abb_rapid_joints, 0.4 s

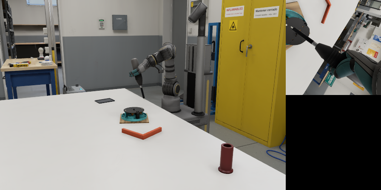R joints -28 7 28 88 -68 64 4, 463 257 233, 60 -67 -45, 70 70 -10, 0, tips 13 38 101, 17 42 103, 4 31 101. Torso joints 310. Base. Camera 971 1521 448, -41 -88 -23, -91 42 -1
MoveAbsJ [-28.2,7.2,28.3,87.7,-67.7,64.3,3.9], vmax, fine, tool0;
g_MoveTo 0.0;
Set_thumb [13.2,37.8,101.3];
Set_index [17.3,42.0,102.7];
Set_middle [4.2,30.6,100.5];
Set_torso [310.4];
Set_base [0.0,0.0,0.0];

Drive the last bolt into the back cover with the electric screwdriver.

MoveAbsJ [-27.2,5.7,28.4,92.7,-66.9,56.6,-0.8], vmax, fine, tool0;
Set_thumb [19.5,66.0,84.1];
Set_index [16.3,16.4,84.0];
Set_middle [4.2,31.4,101.8];
Set_base [0.2,-0.2,0.0];
